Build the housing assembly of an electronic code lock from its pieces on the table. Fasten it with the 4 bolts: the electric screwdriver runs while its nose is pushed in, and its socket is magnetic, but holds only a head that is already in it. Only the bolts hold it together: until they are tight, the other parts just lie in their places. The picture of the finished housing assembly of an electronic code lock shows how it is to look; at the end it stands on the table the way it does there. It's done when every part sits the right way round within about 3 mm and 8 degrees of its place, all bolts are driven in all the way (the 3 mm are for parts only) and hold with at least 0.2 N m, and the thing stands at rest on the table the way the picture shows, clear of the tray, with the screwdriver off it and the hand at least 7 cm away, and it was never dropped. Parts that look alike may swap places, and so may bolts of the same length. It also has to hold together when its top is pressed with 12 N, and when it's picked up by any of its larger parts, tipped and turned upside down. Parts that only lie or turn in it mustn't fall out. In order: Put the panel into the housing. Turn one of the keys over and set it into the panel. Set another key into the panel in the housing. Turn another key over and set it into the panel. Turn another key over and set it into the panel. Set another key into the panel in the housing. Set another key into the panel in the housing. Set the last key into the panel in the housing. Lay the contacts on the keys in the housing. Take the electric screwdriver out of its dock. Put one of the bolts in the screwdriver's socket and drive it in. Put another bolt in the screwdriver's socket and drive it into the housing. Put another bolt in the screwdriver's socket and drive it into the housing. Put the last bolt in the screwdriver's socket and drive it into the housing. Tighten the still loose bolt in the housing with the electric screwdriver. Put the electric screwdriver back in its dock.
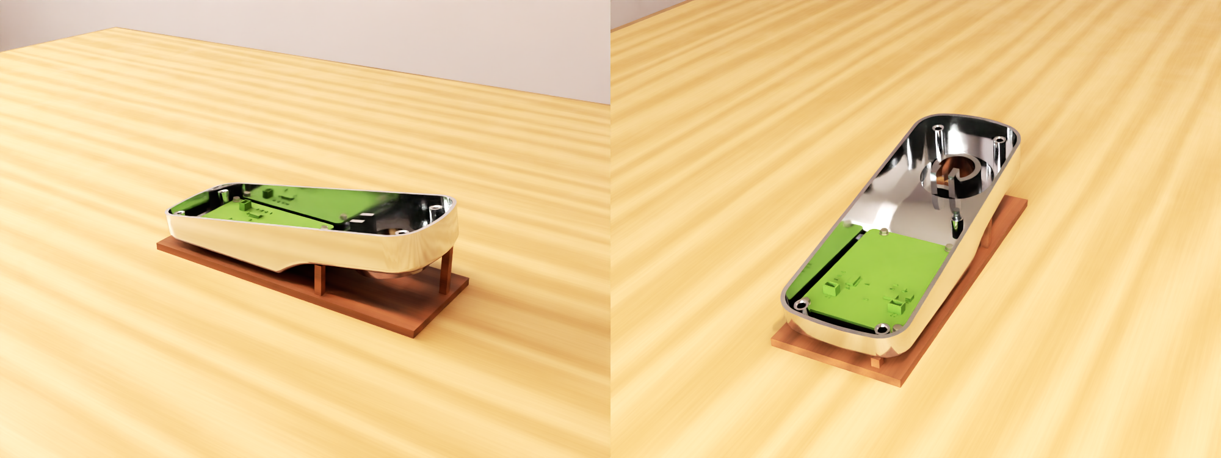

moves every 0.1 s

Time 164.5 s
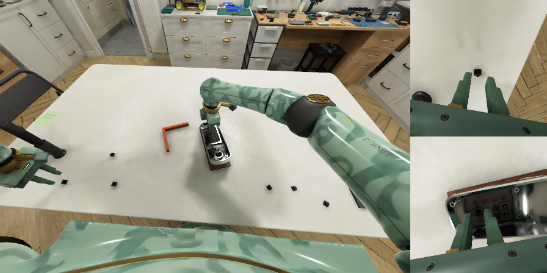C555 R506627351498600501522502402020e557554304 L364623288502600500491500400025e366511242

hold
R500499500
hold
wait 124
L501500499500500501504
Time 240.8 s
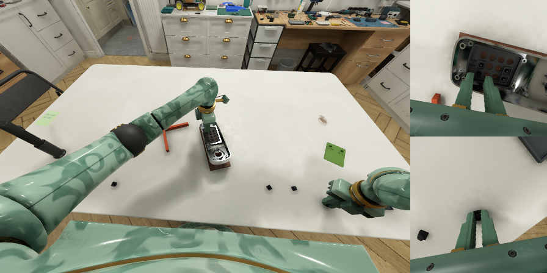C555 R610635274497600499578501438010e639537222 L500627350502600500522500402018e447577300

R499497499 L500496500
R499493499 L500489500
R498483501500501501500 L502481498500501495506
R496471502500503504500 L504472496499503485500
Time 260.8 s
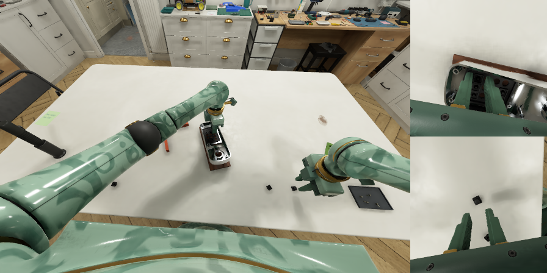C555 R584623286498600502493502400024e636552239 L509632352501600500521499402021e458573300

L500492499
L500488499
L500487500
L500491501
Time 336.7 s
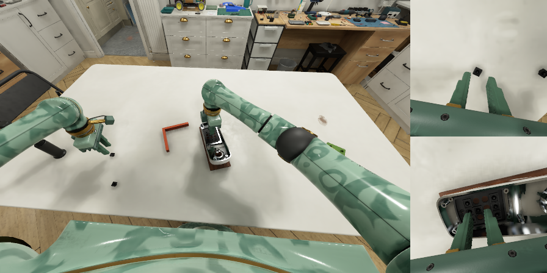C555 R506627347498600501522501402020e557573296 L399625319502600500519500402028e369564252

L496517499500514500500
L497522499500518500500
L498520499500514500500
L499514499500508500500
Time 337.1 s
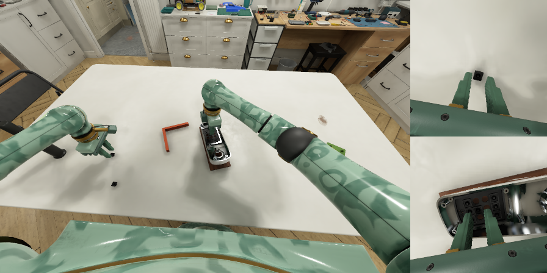C555 R506627347498600501522501402020e557573296 L397633318502600500498500400023e371568251

L499508500
L500505500
hold
hold
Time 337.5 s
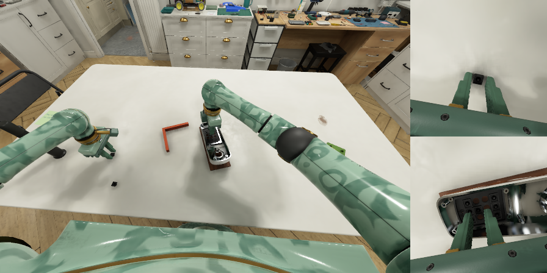C555 R506627347498600501522501402020e557573296 L397635318502600500495500400023e372570251

hold
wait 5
L500500500500500500488
hold
L500500499500500500495
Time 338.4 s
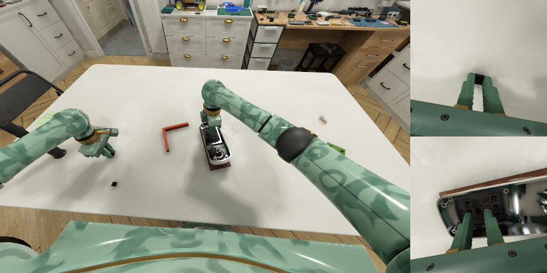C555 R506627347498600501522501402020e557573296 L397635318502600500496500400014e372570251

hold
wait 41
R500498500 L500498500
R500492500 L500494500
R503484500500500500489 L501487500
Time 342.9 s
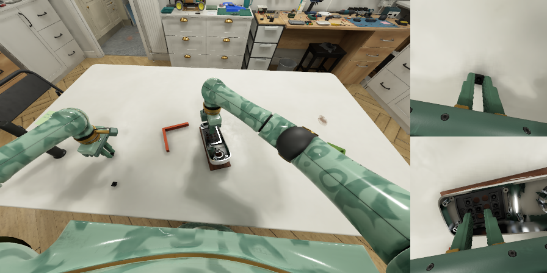C555 R506625347498600501522501402020e557573297 L397634318502600500495500400014e371569251

R515475499500498500500 L505476501
R528471497500496500500 L512468503500499500500
R541476496500495500500 L526467506500498500500
R549483494500494500500 L539471510500497500500
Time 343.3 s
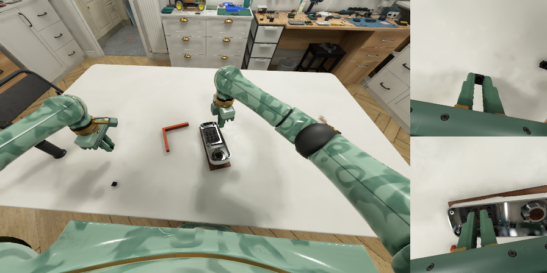C555 R519615347498600501527502404008e568570298 L404622321501600500497500400014e371565254

R552488493499493500500 L547476512500497500500
R553491493499492500500 L550480513500497500500
R554495494499492500500 L552484512500497500500e525513537
R554497495499492499500 L553487512500496500500
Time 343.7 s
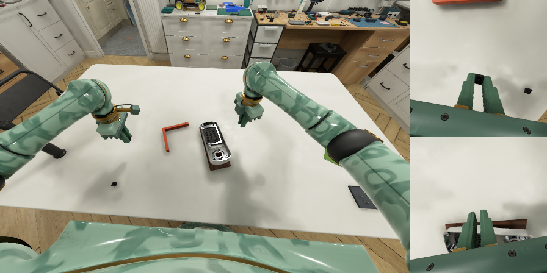C555 R541611345497600501538502407008e587569293 L425614326501600500502500400014e378569268

R554497494499492499500 L553490512500496499500
R553496494500492500500e533501480 L553492512500496499500
R553498493500491500500 L554494511500496500500
R554500493499491500500 L554495512500496500500
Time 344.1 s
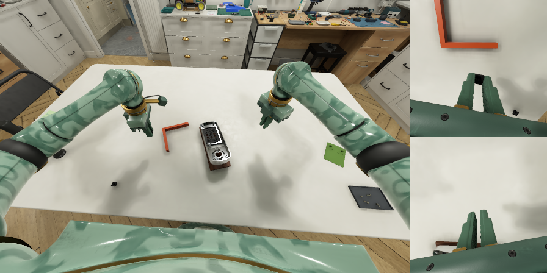C555 R563610343497600501549502413008e602570285 L447611332501600500508500400014e391571284

R553501493499491500500 L552495513501496499500e540502529
R552502493500491499500 L551497512501496499500
R552502493500491499500 L551499511500496500500
R552503493500491499500e519502479 L552501512500497500500e546503521
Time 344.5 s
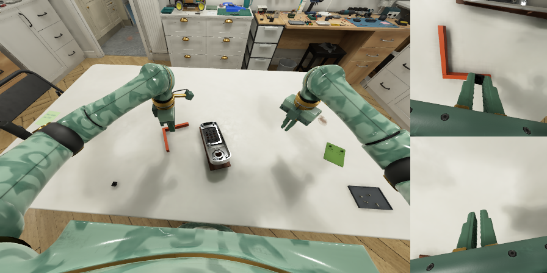C555 R585611341497600499560501420008e612569276 L469610338501600500514500401014e408571296

R553503493500491500500 L553503512501497499500
R553502493500491500500 L552504511501496499500
R554501492500491500500 L551508511501496499500
R553503491500492499500 L549514512501497499500
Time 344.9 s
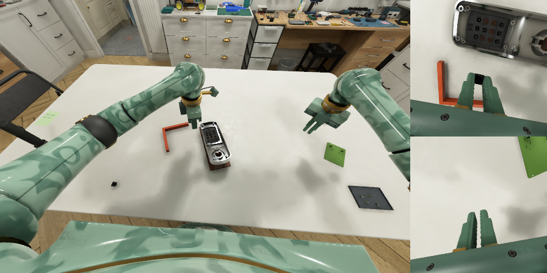C555 R607612338497600499570502429008e619568268 L490613343501600500519500402014e428571303

R553504492500492499500 L542524510501498499500
R553503494500492499500 L533530508501498499500
R552504493501492500500 L518530504
R552505493501493500500 L506525501
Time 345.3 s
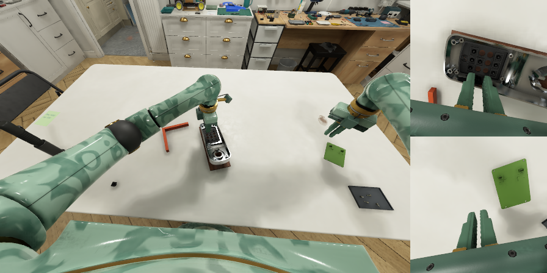C555 R629614335496600499578502437008e623567263 L502624346501600500521500402014e444575302

R551507493500494499500 L500518499
R546508494500494499500 L499512499500500500500
R536509496500495499500 L499507500
R526508497501497499500 L499504501
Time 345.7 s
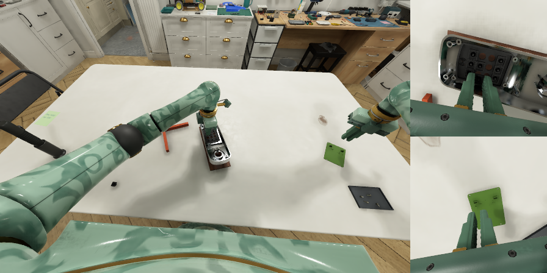C555 R646618334496600498582502443008e623565264 L502628346501600500521500402014e445577300

R515508498
R508507499500499499500
R503506501
R500504501
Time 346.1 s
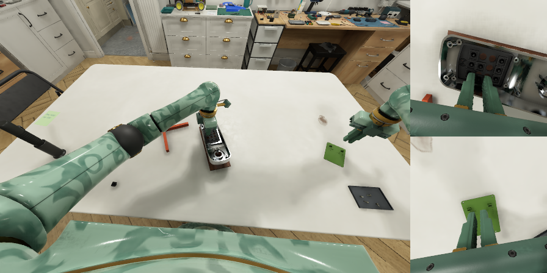C555 R650621334497600498583502444008e622565266 L502629346501600500521500402014e445577300

R500502500
R500500499501500500500
hold
hold
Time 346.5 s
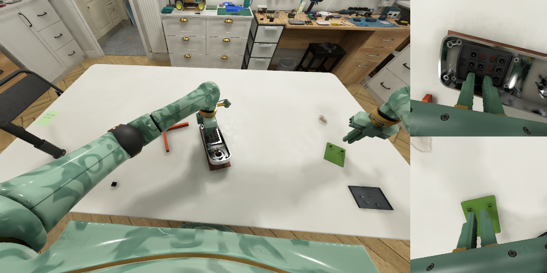C555 R650622333497600499583502444008e622566265 L502629346501600500521500402014e445577300

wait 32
L500501499
L500504499
L500505500
L499505500
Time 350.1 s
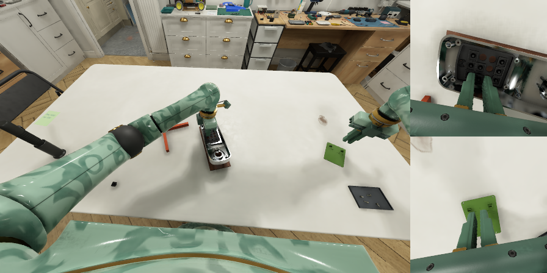C555 R650622333497600499583502444008e622566265 L502630346501600500521500402014e445578300

L499504500
hold
L500501500
L500501500
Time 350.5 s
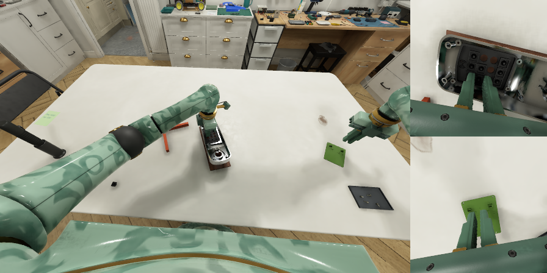C555 R650622333497600499583502444008e622566265 L502631346501600500521500402014e445578300

L500501499
L500502499
hold
L500499500
hold
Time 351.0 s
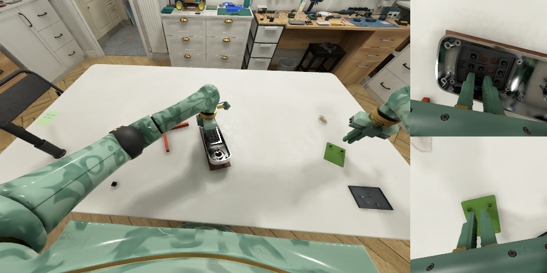C555 R650622333497600499583502444008e622566265 L502632346501600500521500402014e446578300

hold
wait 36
L500498500
hold
hold
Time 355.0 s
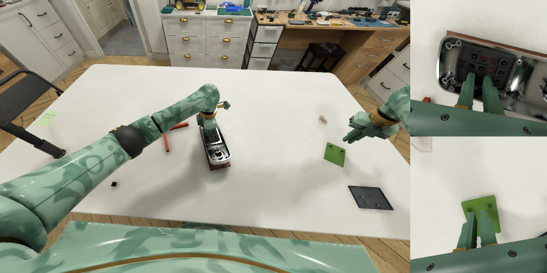C555 R650622333497600499583502444008e622566265 L502631346501600500521500402014e446578300

L500500499
L500501499
L500502499
hold
L499502499
L500500500
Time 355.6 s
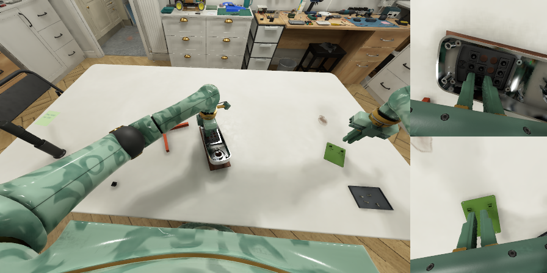C555 R650622333497600499583502444008e622566265 L502632346501600501521500402014e446578300

hold
L500499500
hold
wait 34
L499498499
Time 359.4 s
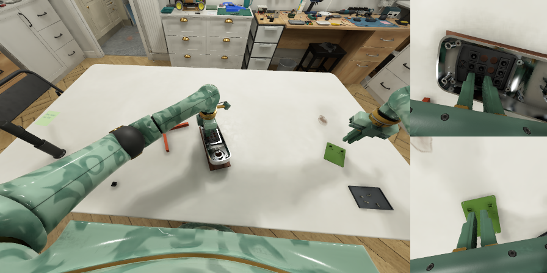C555 R650622333497600499583502444008e622566265 L502632346501600500521500402014e446578300

L499497499
hold
hold
L500501499
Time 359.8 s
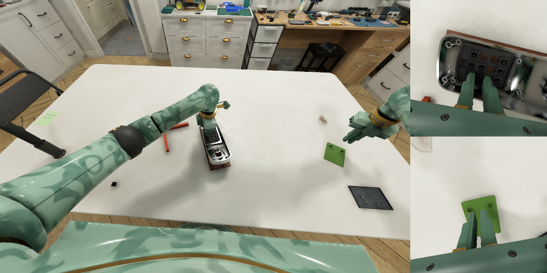C555 R650622333497600499583502444008e622566265 L501631346501600500521500402014e445578300

L500502500
L500502500
L500501500
L500501499
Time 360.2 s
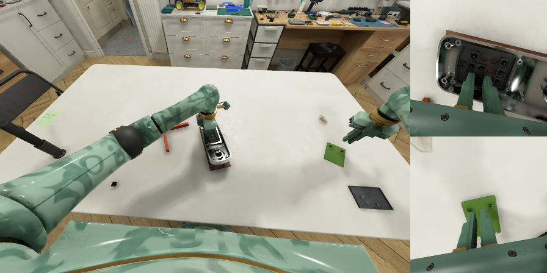C555 R650622333497600499583502444008e622566265 L502632346501600500521500402014e445578300

hold
hold
L500501500
hold
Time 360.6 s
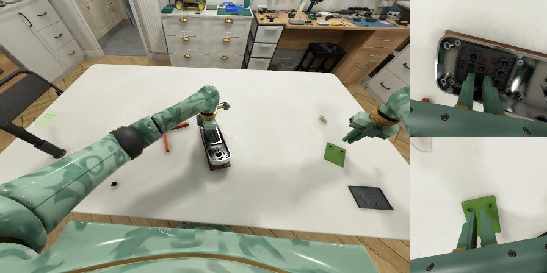C555 R650622333497600499583502444008e622566265 L502632346501600500521500402014e445578299

hold
hold
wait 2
L500499500500500500514
L500499500500500500506
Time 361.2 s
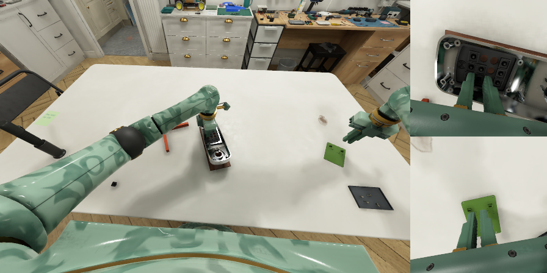C555 R650622333497600499583502444008e622566265 L502632346501600500521500402028e446578299

hold
hold
hold
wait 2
L500497499
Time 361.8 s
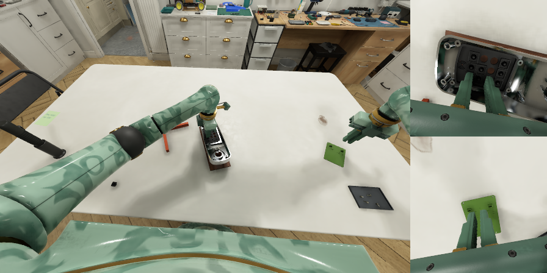C555 R650622333497600499583502444008e622566265 L502632346501600500521500402020e446578299

L500493499
L500489500
L500486500
L499489500
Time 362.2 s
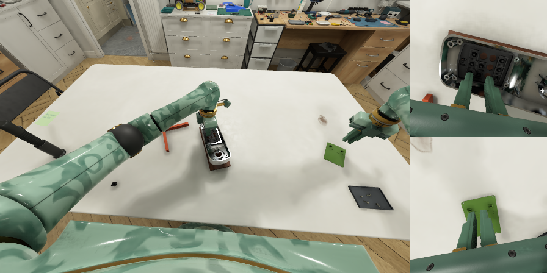C555 R650622333497600499583502444008e622566265 L502628346501600500521500402020e445577300

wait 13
L500499500
hold
hold
L500499499
hold
hold
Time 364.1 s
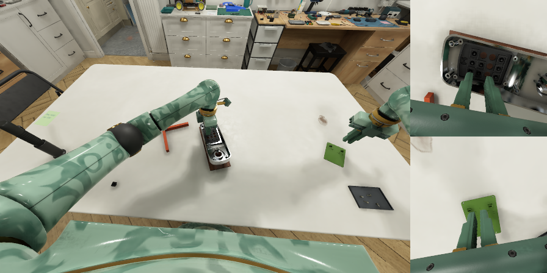C555 R650622333497600499583502444008e622566265 L502627346501600500521500402020e445577301

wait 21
L500495500
L499488500500500500504
L492478495
L481470488
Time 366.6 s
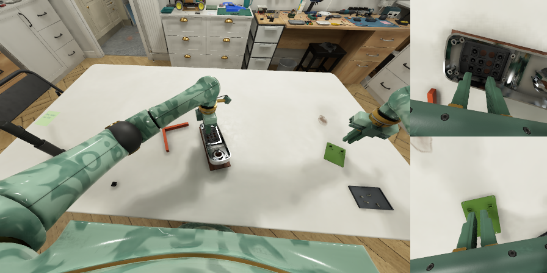C555 R650622333497600499583502444008e622566265 L500623346501600500521500402024e443575302

L468471481
L460478474500500500500
L455486470
L453492468
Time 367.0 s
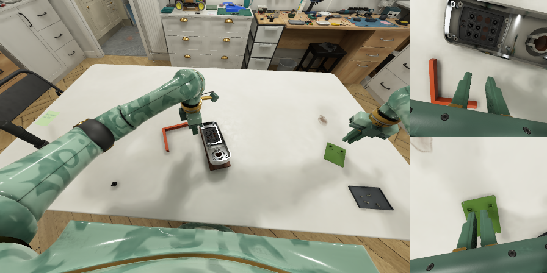C555 R650622333497600499583502444008e622566265 L486613336502600502521502402024e423573301

L452495468
L452498469e450498479
L452499468
L452500467
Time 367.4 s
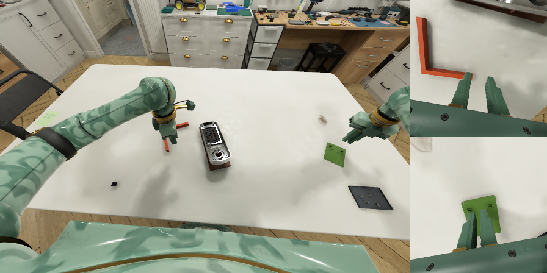C555 R650622333497600499583502444008e622566265 L466611323502600502521501402024e402572292

L452500467
L452502468e455495462
L452504469
L452505469
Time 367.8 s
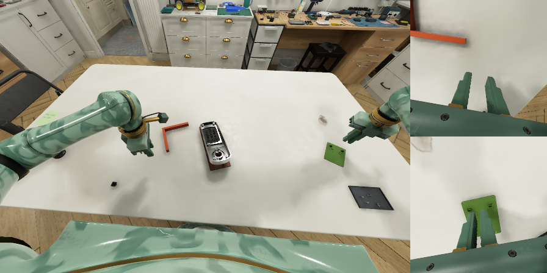C555 R650621333497600499583502444008e622566265 L447612310502600501521501402024e383569276

L452506469
L452507469
L453510470499499500500
L455513471
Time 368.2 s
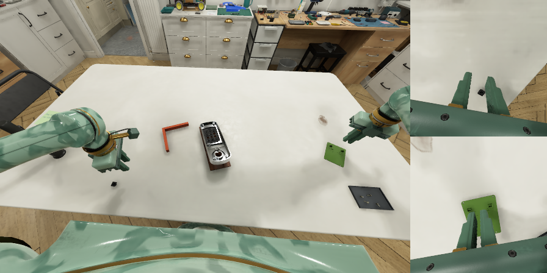C555 R650621333497600499583502444008e622566265 L428615297502600501521500402024e368557255

L462514476500500500500
L471512481
L481511487
L489509493
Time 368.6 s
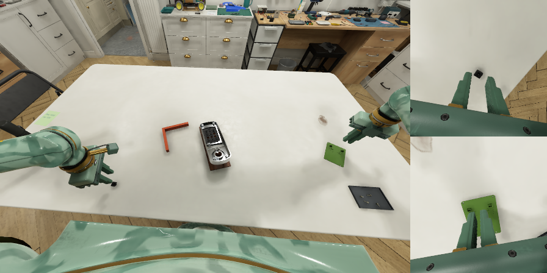C555 R650621333497600499583502444008e622566265 L415621288502600501521501402024e362538245

L495507496
L498505498
L500503499
hold
